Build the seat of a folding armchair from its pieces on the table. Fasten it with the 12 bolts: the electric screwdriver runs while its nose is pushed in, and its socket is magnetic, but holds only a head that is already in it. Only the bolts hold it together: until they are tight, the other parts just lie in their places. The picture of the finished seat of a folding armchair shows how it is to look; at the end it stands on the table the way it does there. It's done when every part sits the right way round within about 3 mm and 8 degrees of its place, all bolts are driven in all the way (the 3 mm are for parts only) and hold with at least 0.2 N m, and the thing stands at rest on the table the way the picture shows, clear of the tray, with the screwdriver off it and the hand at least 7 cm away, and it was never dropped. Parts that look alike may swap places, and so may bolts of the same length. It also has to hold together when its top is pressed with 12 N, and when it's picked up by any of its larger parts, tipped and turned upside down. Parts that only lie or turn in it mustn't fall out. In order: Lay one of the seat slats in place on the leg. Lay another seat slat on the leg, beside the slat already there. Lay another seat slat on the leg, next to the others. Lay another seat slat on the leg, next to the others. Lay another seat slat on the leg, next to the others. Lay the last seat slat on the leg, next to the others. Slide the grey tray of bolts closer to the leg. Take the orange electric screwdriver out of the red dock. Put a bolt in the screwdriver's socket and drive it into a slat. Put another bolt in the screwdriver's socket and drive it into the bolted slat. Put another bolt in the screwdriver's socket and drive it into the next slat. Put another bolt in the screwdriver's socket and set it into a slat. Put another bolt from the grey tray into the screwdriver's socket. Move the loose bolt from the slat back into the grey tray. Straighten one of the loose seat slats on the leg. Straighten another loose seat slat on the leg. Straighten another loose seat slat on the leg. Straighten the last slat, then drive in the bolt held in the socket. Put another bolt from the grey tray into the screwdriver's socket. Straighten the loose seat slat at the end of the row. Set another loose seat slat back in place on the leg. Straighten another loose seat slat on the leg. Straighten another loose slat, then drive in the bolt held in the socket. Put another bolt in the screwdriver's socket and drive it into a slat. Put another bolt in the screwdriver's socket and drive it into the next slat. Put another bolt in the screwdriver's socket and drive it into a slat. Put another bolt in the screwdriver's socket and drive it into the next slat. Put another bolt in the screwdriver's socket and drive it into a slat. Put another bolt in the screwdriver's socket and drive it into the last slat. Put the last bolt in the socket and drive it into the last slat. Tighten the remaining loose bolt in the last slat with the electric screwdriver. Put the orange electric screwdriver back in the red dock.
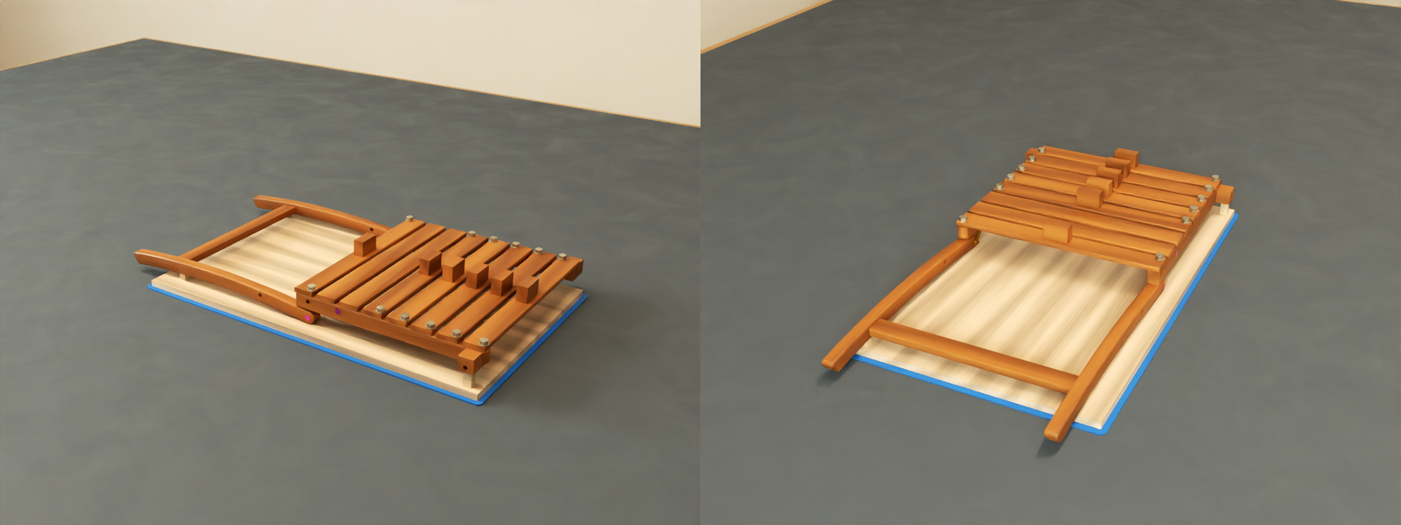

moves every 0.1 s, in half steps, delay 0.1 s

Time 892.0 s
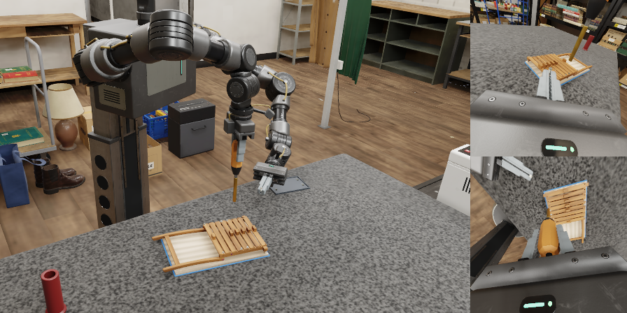C527 R512638545497600499536500407032e466546513 L531679558466516408406500535002e552625670

R575458552
R575486552e553496576
R566502543
R549508533
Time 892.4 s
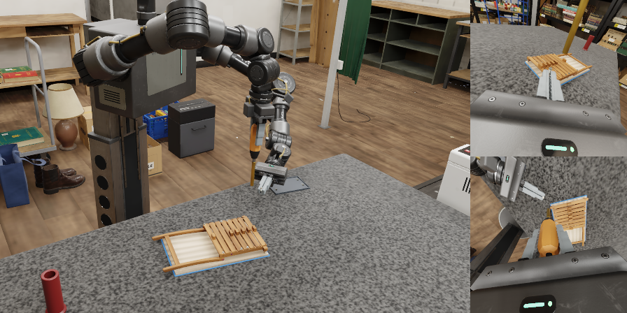C527 R526633555497600499536500407032e476544527 L531680558466516408406500535002e552625670

R534508525
R520504516
hold
hold
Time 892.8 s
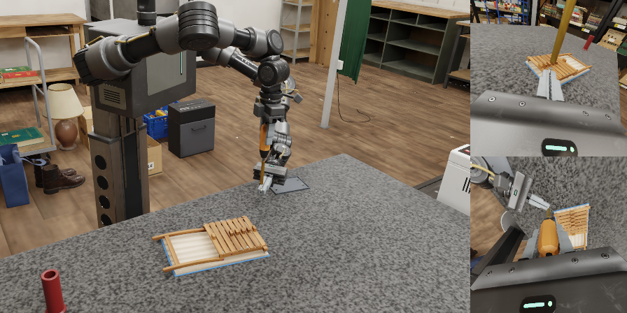C527 R531634558497600499536500407032e479546532 L531680558466516408406500535002e552625670

hold
hold
hold
hold
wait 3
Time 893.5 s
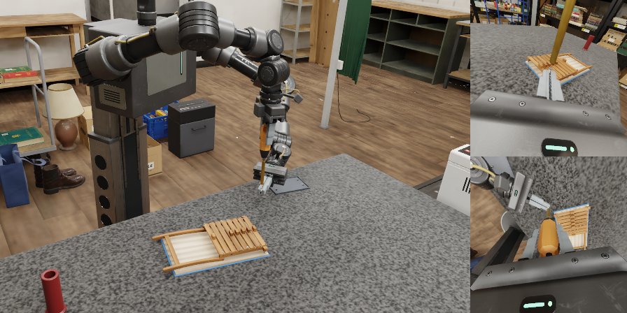C527 R531634558497600499536500407032e479546533 L531680558466516408406500535002e552625670

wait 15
R498500500
R498504500
R498508498
R498510496
R500508496
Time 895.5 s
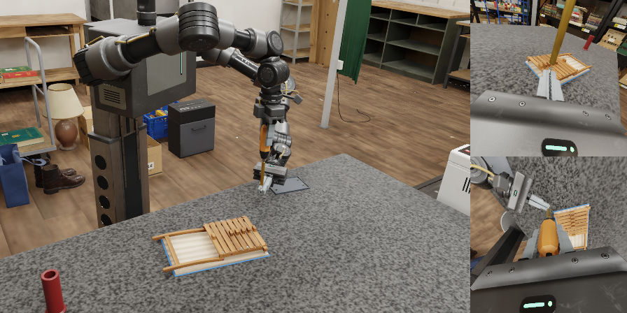C527 R531636558497600499536500407032e480547532 L531680558466516408406500535002e552625670

R500506498
R500504502
R500502504
R497500506
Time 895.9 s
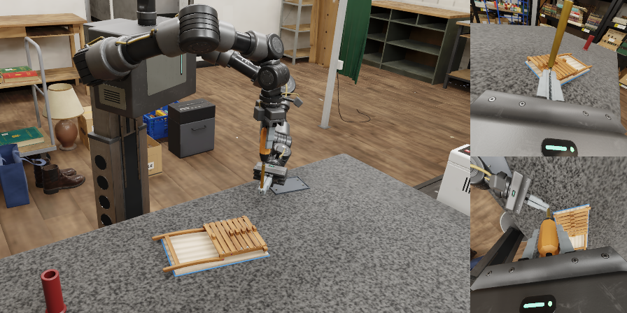C527 R531637558497600499536500407032e480548532 L531680558466516408406500535002e552625670

R496498502
R496496498
R501496494
R504498496
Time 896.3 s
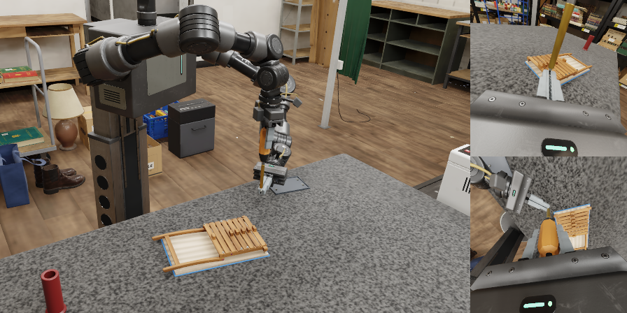C527 R530637558497600499536500407032e480548532 L531680558466516408406500535002e552625670

R504500504
hold
R496498504
R492498497
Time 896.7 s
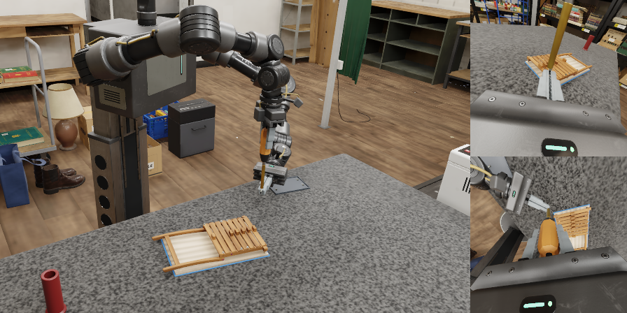C527 R531638558497600498536500407032e480548532 L531680558466516408406500535002e552625670

R497498494
R502500496
R504500504
R501500508
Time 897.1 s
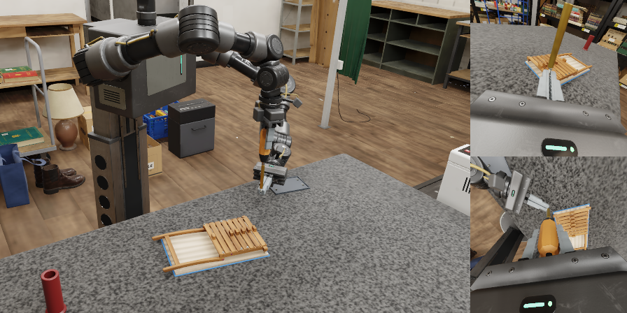C527 R531638557497600499536500407032e480548532 L531680558466517408406500535002e552625670

R498500504
R496500496
R499500490
R501500488
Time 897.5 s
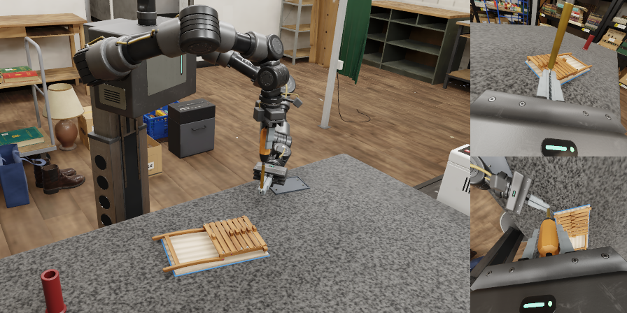C527 R531638558498600499536500407032e480548532 L531680558466517408406500535002e552625669

hold
hold
R500498500
hold
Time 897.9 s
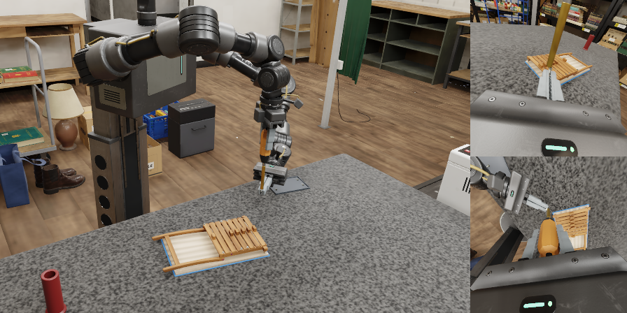C527 R531638556497600499536500407032e480548531 L531680558466517408406500535002e552625669

hold
hold
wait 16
R498496502
R498492504
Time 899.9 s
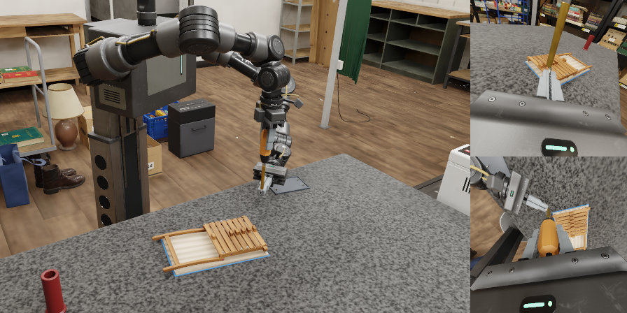C527 R531638556497600499536500407032e480548531 L531680558466517408406500535002e552625669

hold
R498498502
R496502502
R496502502
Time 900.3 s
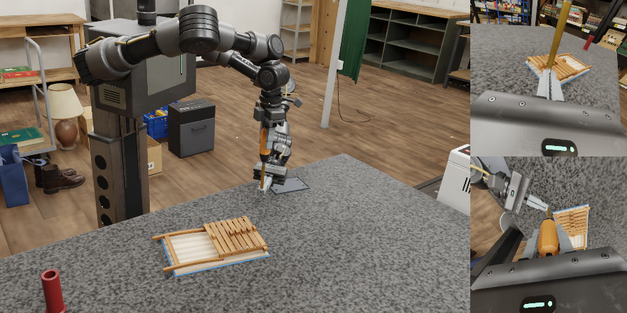C527 R531637557497600498536500407032e480548531 L531679558466516408406500535002e552625670

R496500500
R498500498
R500498498
R504498500
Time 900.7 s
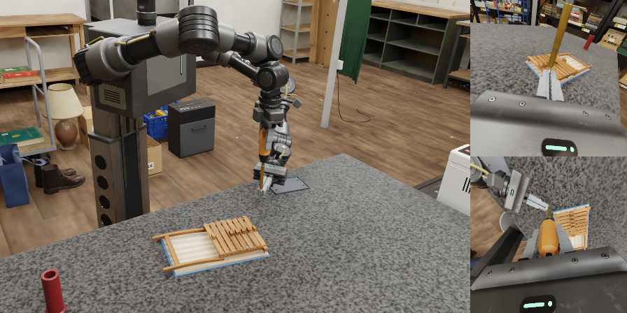C527 R530638557497600499536500407032e480548531 L531680558466517408406500535002e552625670

R502498504
R495500506
R494500501
R494500495
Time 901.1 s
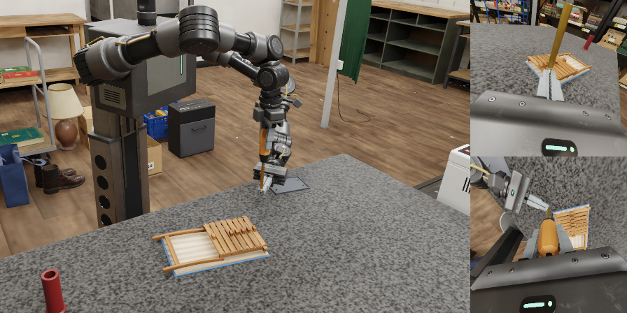C527 R530638557498600498536499407032e480548531 L531680558466517408406500535002e552625670

R501500494
R504500498
R501500506
R497500510
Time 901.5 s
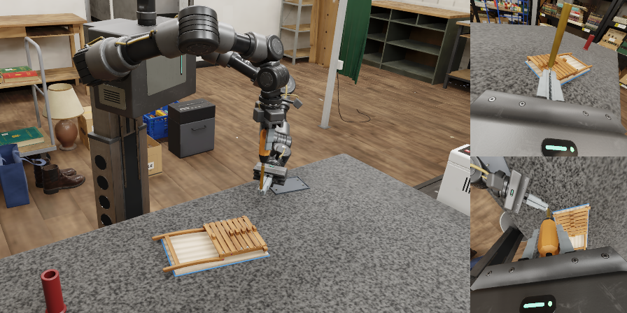C527 R531638557497600498536500407032e480548531 L531680558466517408406500535002e552625669

R496500504
R498500498
R501500492
R503502490
